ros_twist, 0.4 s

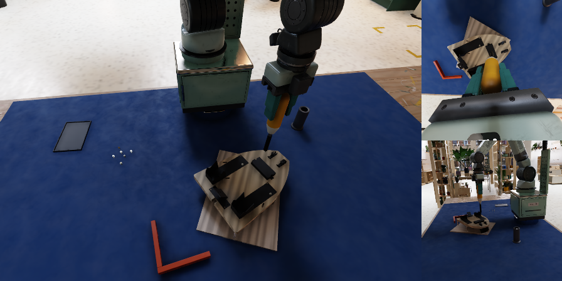R 372 97 282, 0 0 -100, -24 97 0, 35. Camera 740 -129 633, -65 12 -75, 16 99 2

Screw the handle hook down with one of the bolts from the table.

twist: {linear: {x: -0.055, y: 0.121, z: -0.092}, angular: {x: 0.00, y: 0.00, z: 0.33}}
gripper: {position: 0.000}
